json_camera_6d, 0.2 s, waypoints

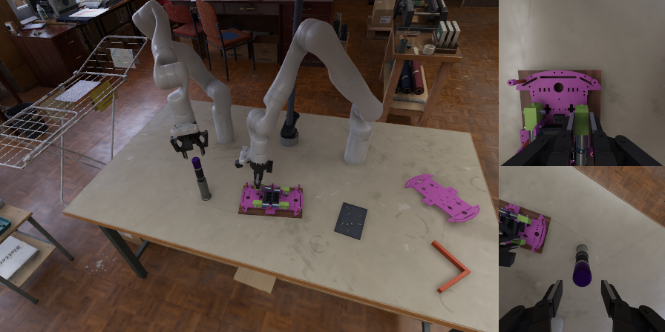R -210 -52 1074, 8 71 70, -98 19 -9, 55. L 38 69 1195, 0 71 71, 14 -70 70, 18. Camera 1712, -8 -72 -69
{"right": {"position": [-0.210, -0.052, 1.074], "rotation": [0.195, 0.675, -0.712, -0.978, 0.192, -0.086], "gripper": 0.055}, "left": {"position": [0.038, 0.069, 1.195], "rotation": [-0.990, -0.102, 0.096, 0.141, -0.698, 0.703], "gripper": 0.018}}

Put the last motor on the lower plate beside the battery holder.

{"right": {"position": [-0.210, -0.052, 1.074], "rotation": [0.195, 0.675, -0.712, -0.978, 0.192, -0.086], "gripper": 0.055}, "left": {"position": [0.040, 0.073, 1.198], "rotation": [-0.990, -0.105, 0.093, 0.140, -0.698, 0.703], "gripper": 0.009}}
